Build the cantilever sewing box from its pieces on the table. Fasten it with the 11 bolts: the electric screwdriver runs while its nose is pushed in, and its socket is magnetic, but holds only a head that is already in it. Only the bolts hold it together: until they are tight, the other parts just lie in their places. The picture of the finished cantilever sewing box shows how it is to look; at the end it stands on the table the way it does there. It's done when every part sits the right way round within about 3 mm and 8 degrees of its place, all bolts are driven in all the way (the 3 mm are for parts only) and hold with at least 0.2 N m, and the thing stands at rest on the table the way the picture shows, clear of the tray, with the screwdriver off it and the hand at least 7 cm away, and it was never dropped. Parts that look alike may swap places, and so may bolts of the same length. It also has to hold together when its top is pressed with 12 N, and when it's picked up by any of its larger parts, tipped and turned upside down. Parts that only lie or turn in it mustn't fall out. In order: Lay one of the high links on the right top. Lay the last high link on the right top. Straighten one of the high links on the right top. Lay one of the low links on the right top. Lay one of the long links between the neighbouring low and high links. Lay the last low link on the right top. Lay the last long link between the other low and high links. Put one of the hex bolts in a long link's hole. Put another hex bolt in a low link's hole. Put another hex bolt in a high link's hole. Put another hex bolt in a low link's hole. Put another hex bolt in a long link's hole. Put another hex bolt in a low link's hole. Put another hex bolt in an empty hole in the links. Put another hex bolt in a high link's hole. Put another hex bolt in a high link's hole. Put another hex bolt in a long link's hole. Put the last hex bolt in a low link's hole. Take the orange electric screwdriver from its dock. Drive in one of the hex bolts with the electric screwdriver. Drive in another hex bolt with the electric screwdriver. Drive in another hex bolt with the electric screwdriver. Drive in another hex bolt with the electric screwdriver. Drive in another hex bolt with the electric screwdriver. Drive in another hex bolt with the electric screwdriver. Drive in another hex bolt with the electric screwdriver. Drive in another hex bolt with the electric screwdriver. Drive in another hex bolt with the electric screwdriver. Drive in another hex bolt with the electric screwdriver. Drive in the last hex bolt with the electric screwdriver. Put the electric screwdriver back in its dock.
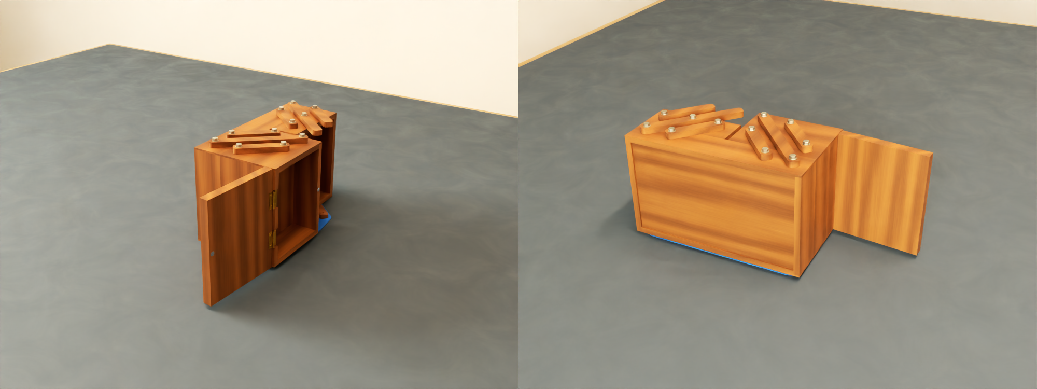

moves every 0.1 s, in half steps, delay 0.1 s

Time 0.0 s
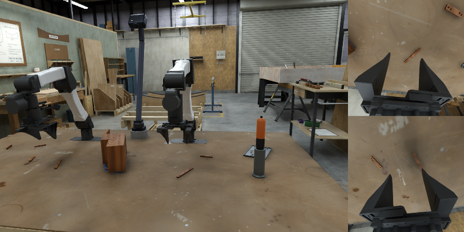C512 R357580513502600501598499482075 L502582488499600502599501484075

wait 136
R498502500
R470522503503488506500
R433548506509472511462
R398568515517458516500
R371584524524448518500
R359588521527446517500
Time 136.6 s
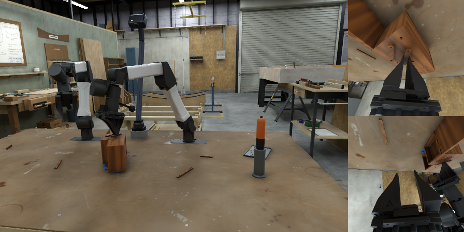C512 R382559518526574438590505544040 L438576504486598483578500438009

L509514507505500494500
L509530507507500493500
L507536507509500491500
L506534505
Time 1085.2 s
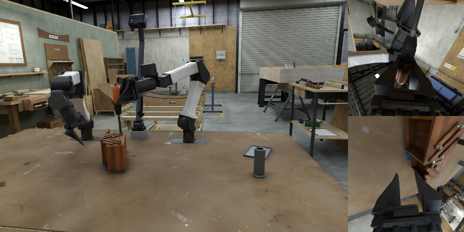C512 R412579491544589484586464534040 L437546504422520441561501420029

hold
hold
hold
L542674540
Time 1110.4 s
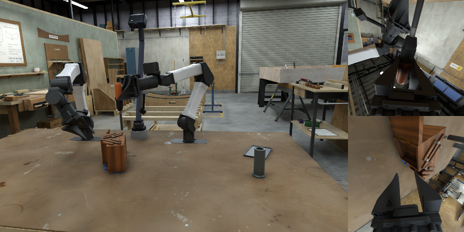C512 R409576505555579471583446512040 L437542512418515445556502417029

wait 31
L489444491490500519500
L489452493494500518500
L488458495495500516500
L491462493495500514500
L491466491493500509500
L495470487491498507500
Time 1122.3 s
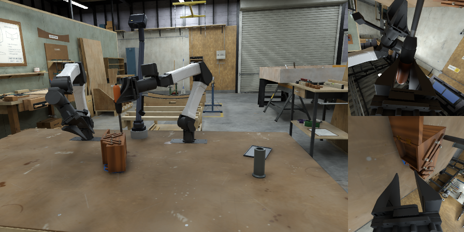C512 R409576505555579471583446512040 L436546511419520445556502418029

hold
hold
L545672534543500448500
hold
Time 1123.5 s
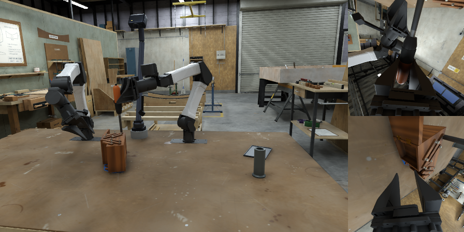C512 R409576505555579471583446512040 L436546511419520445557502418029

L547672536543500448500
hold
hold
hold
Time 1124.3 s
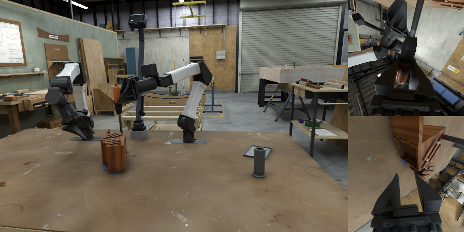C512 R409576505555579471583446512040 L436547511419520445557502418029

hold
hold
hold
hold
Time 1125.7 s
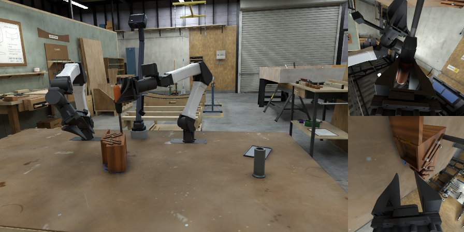C512 R409576505555579471583446512040 L436545511419518445557504418029

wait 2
L491468493
L494440497486500517500
L498404500483500527500
L502390502477500530500
L506384501473500528500
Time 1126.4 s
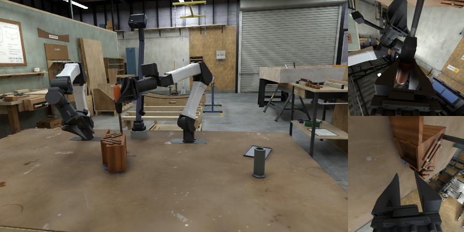C512 R409576505555578471583446512040 L436545511419517445557505418029

L506382503475500530500
L506382505477500530500
L502404502481500526500
L496440498486500517500
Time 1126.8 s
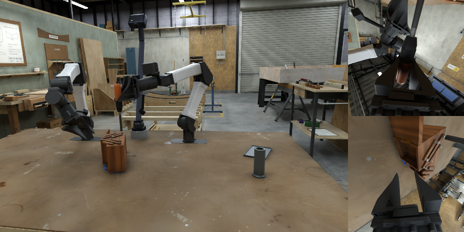C512 R409576505555578471583446512040 L437541512418514444557505418029

L493462493489500511500
hold
hold
L493464493
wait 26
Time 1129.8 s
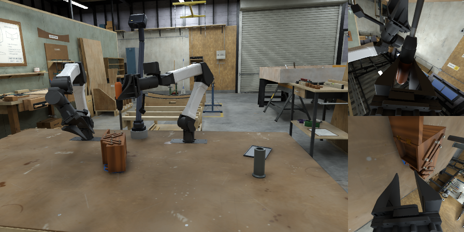C512 R409576505555578471583446512040 L437541512418514444557504418029

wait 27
L491450493
L489432491489500515500
L477414492484502519500
L458396496480508522500
L444388497476512524500
L440396500476512524500
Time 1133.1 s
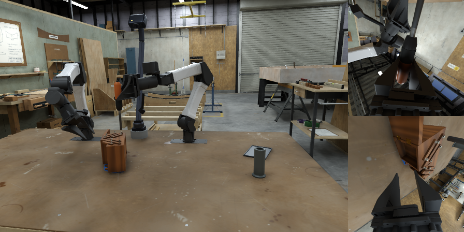C512 R409576505555578471583446512040 L435540511418514445556505417029

L448424501478512520500
L460460502483510514500
L474478500485506511500
L482478498487504511500
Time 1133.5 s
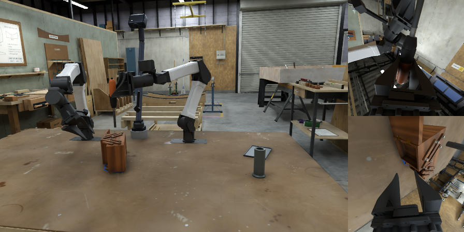C512 R409576505555578471583446512040 L430539512416513448553504415029

L486476499
L488476499
hold
L486468499487504513500
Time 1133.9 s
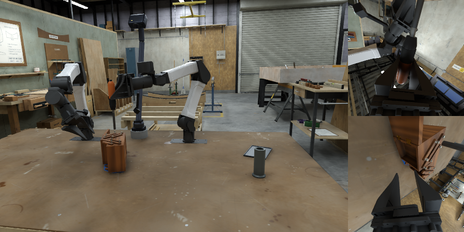C512 R409576505555578471583446512040 L430541512416514448553503415029

hold
hold
hold
hold
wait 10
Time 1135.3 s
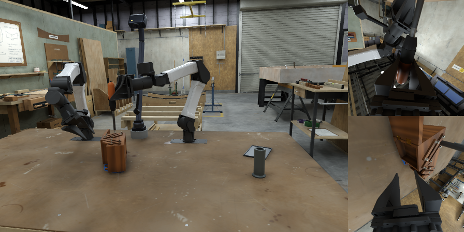C512 R409576505555578471583446512040 L429541512416514448553503415029

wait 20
L490464497487502511500
L493468493489500507500
L495472489489498505500
L495478491492498503500
L493480493495500506500
L490478497497500508500
L486476499501502510500
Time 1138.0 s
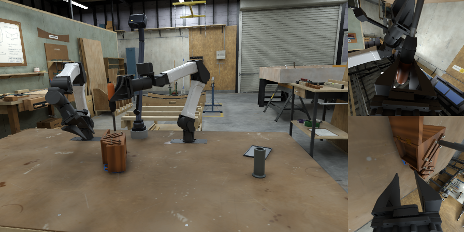C512 R409576505555578471583446512040 L429543511416515448553503415029

L486482503503502510500
L488486501501502508500
L493488491494498503500
L497488486488496499500
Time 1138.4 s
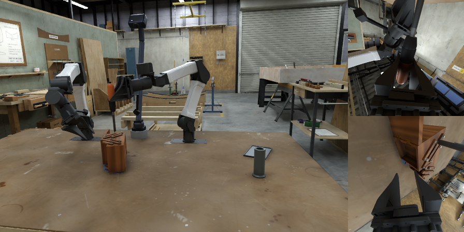C512 R409576505555578471583446512040 L429543511416515448553503415029

L499488484
L497488488492498499500
L492488497499502506500
L487488505507504509500
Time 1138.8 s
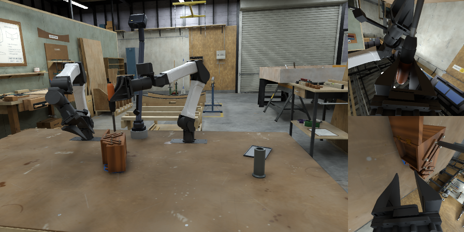C512 R409576505555578471583446512040 L429543511416515448553502415029

hold
L488488503505502509500
L495490493496500502500
L497490486490498497500
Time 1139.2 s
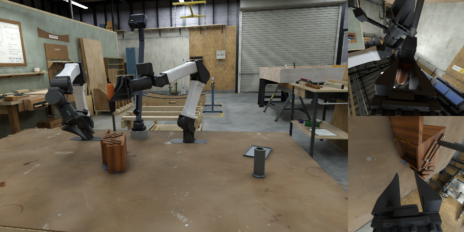C512 R409576505555578471583446512040 L429543511416515448553503415029

L499490486488496497500
L497490490492498499500
L490488499500502504500
L487488505507504509500
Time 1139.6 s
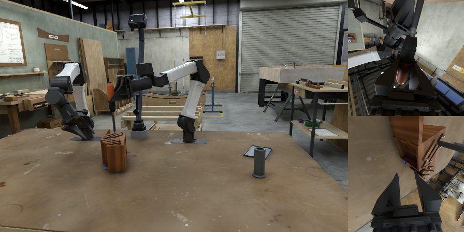C512 R409576505555578471583446512040 L429543511416515448553502415029

hold
L490490501505502507500
L495490493496498502500
L499490486490496497500
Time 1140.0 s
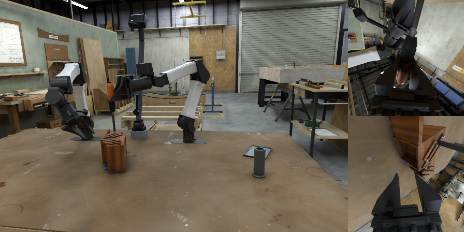C512 R409576505555578471583446512040 L429543511416515448553503415029

L499492486
L497492488492498499500
L490492497502502504500
L486492505507504507500
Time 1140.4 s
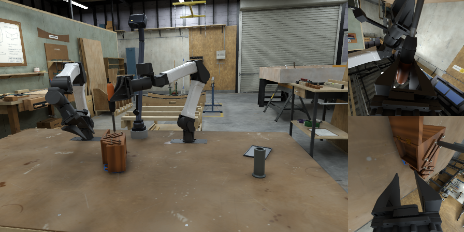C512 R409576505555578471583446512040 L429543511416515448553502415029

L487492505
L488492503505502507500
hold
hold
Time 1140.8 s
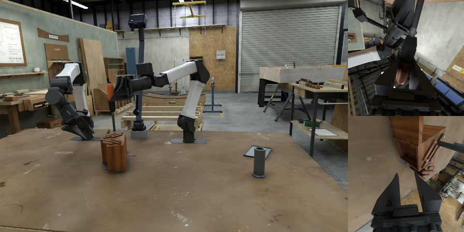C512 R409576505555578471583446512040 L429543511416515448553503415029

hold
hold
hold
hold
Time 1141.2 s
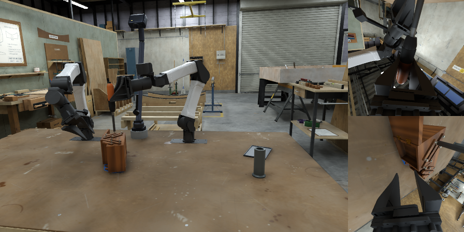C512 R409576505555578471583446512040 L429543511416515448553503415029

hold
hold
hold
hold
hold
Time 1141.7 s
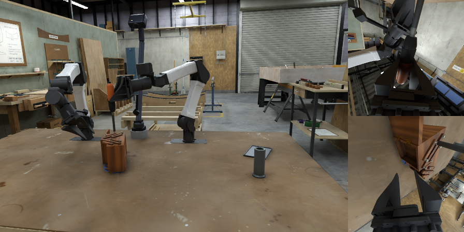C512 R409576505555578471583446512040 L429543511416515448553503415029

hold
hold
hold
hold
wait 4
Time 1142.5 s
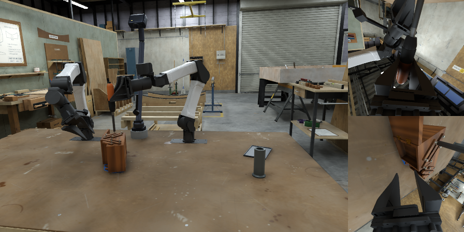C512 R409576505555578471583446512040 L429543511416515448553503415029

hold
hold
hold
hold
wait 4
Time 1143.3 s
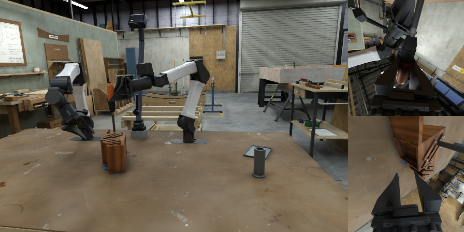C512 R409576505555578471583446512040 L429543511416515448553503415029

hold
L488492503505502507500
L490494501504502504500
L495494493496498500500
L499494486490496497500
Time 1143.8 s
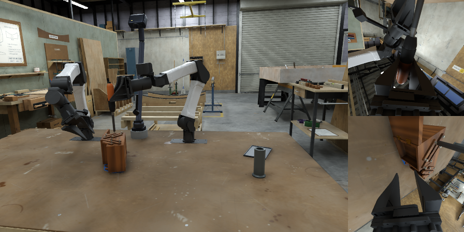C512 R409576505555578471583446512040 L429543511416515448553503415029

hold
L497496488492498497500
L492496497502500502500
L488494503507502507500
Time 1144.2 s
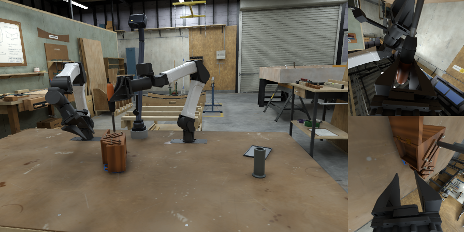C512 R409576505555578471583446512040 L429543511416515448553502415029

hold
L488494501505502507500
hold
hold
